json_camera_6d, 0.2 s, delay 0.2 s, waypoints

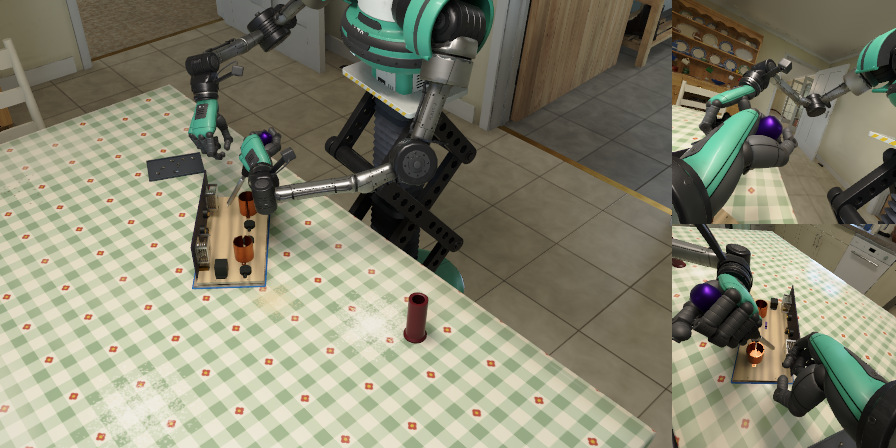R -269 -171 1687, 37 74 56, -31 67 -68, 4, tips 17 33 107, 18 61 108, 6 43 74, -10 40 66, -22 39 59. L -148 -202 1654, 38 -31 87, 73 68 -7, 0, tips 36 -63 103, 20 -36 69, 5 -35 69, -9 -31 66, -21 -29 64. Base. Camera 1069, -1 -77 -63
{"right": {"position": [-0.269, -0.171, 1.687], "rotation": [0.876, -0.071, -0.477, -0.314, 0.666, -0.677], "gripper": 0.004, "thumb": [0.017, 0.033, 0.107], "index": [0.018, 0.061, 0.108], "middle": [0.006, 0.043, 0.074], "ring": [-0.010, 0.040, 0.066], "little": [-0.022, 0.039, 0.059]}, "left": {"position": [-0.148, -0.202, 1.654], "rotation": [0.574, -0.659, -0.487, 0.726, 0.685, -0.071], "gripper": 0.000, "thumb": [0.036, -0.063, 0.103], "index": [0.020, -0.036, 0.069], "middle": [0.005, -0.035, 0.069], "ring": [-0.009, -0.031, 0.066], "little": [-0.021, -0.029, 0.064]}, "base": [0.000, 0.000, 0.000]}

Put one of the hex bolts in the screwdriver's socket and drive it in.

{"right": {"position": [-0.239, -0.118, 1.678], "rotation": [0.787, 0.347, -0.509, -0.613, 0.523, -0.592], "gripper": 0.005, "thumb": [0.017, 0.033, 0.107], "index": [0.018, 0.061, 0.108], "middle": [0.006, 0.044, 0.074], "ring": [-0.010, 0.040, 0.066], "little": [-0.022, 0.039, 0.059]}, "left": {"position": [-0.188, -0.196, 1.569], "rotation": [0.301, -0.741, -0.600, 0.944, 0.322, 0.075], "gripper": 0.000, "thumb": [0.034, -0.065, 0.102], "index": [0.021, -0.046, 0.057], "middle": [0.006, -0.043, 0.057], "ring": [-0.010, -0.040, 0.051], "little": [-0.021, -0.038, 0.047]}, "base": [0.000, 0.000, 0.000]}
